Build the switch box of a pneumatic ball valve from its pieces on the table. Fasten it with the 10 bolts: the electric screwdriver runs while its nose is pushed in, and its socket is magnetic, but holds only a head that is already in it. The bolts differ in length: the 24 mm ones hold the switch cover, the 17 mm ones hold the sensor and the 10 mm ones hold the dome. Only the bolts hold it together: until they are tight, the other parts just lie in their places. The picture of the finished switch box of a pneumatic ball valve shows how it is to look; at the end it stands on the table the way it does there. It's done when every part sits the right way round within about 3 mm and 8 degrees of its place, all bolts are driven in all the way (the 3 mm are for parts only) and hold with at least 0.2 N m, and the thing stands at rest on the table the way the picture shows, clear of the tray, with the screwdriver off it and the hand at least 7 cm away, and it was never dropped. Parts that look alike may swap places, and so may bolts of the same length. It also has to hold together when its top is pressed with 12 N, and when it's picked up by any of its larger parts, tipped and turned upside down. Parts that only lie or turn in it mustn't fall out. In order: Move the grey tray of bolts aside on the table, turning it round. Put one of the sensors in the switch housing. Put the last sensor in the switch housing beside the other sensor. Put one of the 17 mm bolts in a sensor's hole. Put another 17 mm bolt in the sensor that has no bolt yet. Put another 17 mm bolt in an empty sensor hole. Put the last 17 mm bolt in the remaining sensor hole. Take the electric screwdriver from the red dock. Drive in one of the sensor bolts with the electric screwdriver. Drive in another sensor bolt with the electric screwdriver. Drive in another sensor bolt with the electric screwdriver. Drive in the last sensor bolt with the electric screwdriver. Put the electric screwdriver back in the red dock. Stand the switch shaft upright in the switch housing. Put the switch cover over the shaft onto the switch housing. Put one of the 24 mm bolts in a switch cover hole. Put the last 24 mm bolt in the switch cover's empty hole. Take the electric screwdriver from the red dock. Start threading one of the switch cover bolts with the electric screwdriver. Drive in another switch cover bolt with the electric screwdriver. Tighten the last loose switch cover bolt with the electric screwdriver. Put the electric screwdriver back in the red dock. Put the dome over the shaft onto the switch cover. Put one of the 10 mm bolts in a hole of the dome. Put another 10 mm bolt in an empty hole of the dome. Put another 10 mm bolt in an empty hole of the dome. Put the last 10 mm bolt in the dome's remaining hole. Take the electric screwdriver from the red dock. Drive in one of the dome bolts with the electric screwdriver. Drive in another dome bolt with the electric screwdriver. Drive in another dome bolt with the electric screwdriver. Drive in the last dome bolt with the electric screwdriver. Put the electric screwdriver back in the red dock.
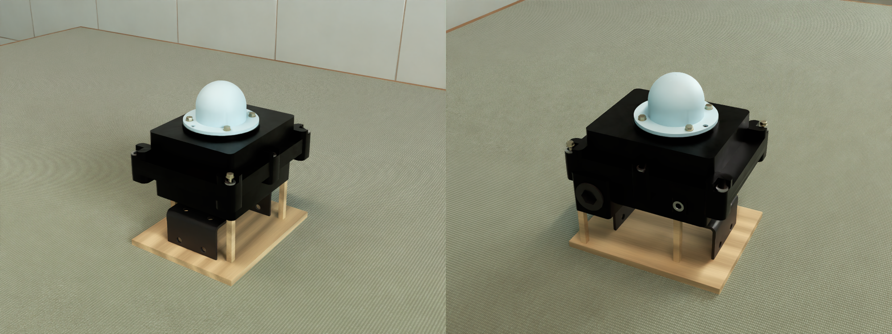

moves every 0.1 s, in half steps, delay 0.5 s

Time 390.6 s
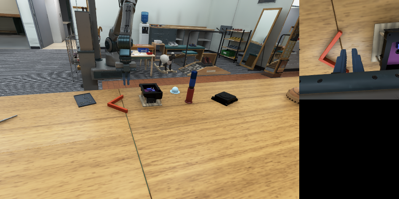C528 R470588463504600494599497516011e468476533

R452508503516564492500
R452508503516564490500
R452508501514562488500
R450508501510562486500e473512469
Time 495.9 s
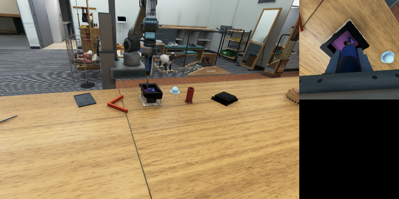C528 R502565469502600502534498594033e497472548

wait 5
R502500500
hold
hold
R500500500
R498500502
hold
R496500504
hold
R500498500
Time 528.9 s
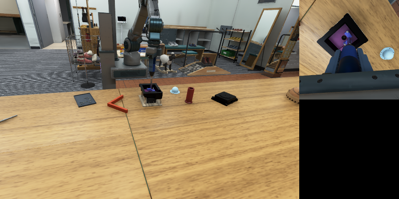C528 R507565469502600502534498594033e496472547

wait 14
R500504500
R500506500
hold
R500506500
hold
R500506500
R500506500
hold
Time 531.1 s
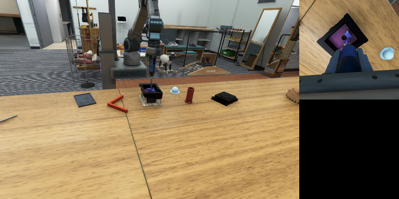C528 R507566469502600502534498594033e496472547

hold
R500506500
hold
R500506500
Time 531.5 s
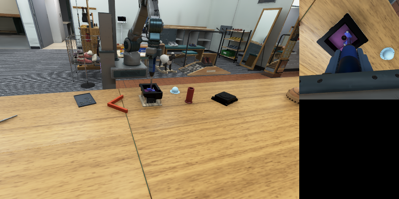C528 R507566469502600502534498594033e496472547

R500506500
hold
hold
R500506500
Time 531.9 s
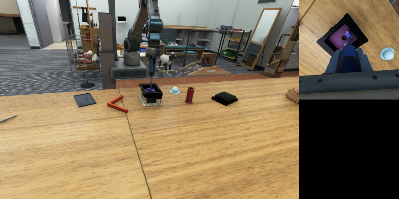C528 R507566469502600502534498594033e496472547

R500508500
hold
hold
hold
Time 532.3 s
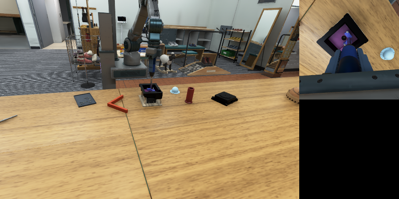C528 R507566469502600502534498594033e497472547

R500508500
hold
hold
hold
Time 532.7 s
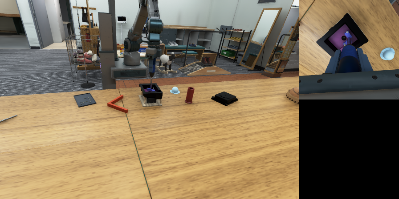C528 R507567469502600502534498594033e497472546

hold
hold
hold
R500508500
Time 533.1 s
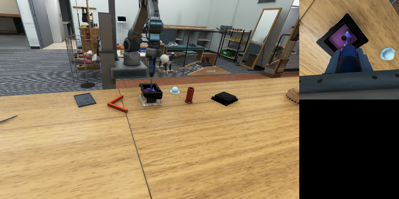C528 R507567469502600502534498594033e497472546

hold
hold
hold
hold
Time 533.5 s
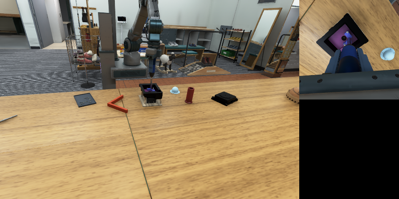C528 R507567469502600502534498594033e497472546

hold
hold
R500508500
hold
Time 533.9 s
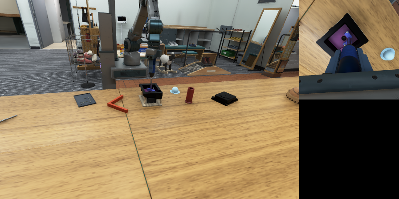C528 R507567469502600502534498594033e497472546

hold
hold
hold
R500508500
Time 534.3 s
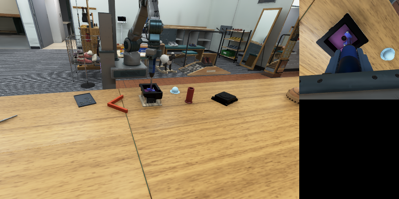C528 R507567469502600502534498594033e497472546

hold
hold
hold
hold
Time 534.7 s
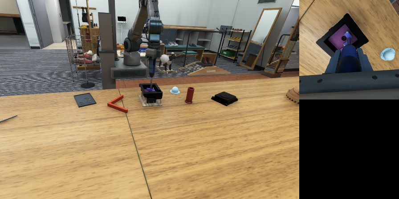C528 R507567469502600502534498594033e497472546

hold
hold
R500508502
hold
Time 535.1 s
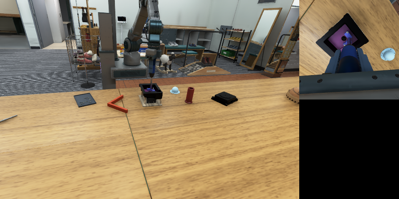C528 R507568469502600502534498594033e497473546

hold
R500508500
hold
R500510500
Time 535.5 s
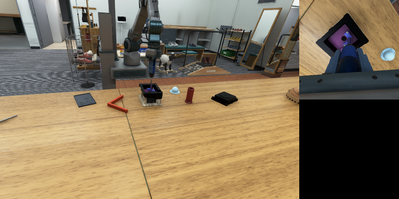C528 R507568469502600502534498594033e497472546

hold
R500510500
R500498500
hold
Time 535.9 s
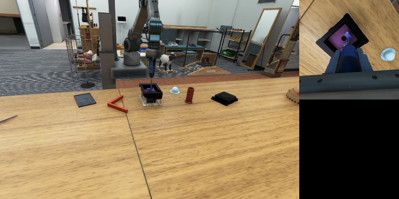C528 R507568469501600501534498594033e497473546

hold
hold
hold
hold
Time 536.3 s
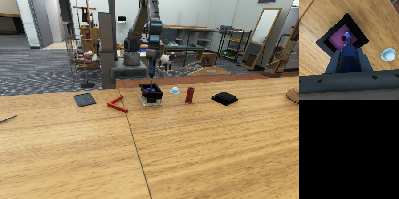C528 R507568469501600502534498594033e497473546

hold
R500502502
R500500502
hold
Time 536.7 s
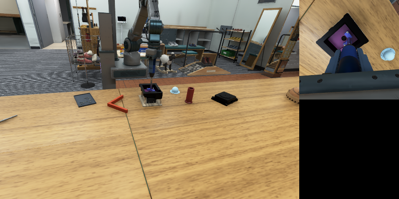C528 R507567469501600502534498594033e497472546

hold
hold
hold
hold
hold
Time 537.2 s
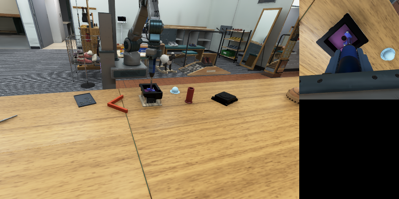C528 R507567469501600501534498594033e497472547

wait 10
R500506500
hold
hold
R500506502
hold
hold
R500506500
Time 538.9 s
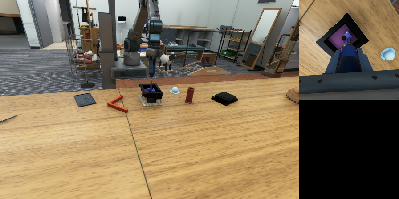C528 R507567469501600501534498594033e497472546

hold
hold
hold
hold
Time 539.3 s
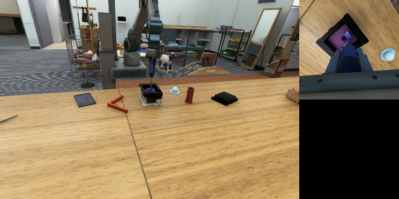C528 R507568469501600501534498594033e497472546

hold
hold
hold
hold
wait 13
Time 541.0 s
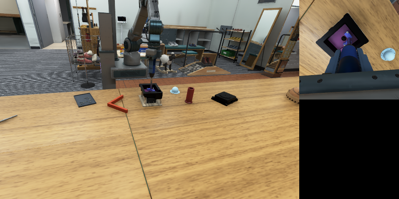C528 R507568469501600502534498594033e497472546

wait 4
R500504502
R500500502
R502494500
R504486500
R508478498
R514468496
R516470490
R518478488
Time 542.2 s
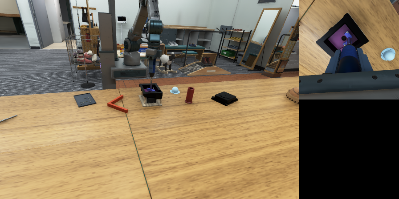C528 R508567469501600502534498594033e497472547

R516486490
R512492494
hold
hold
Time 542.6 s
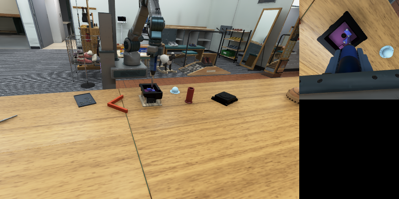C528 R510562467501600502535498594033e497472547

hold
hold
hold
hold
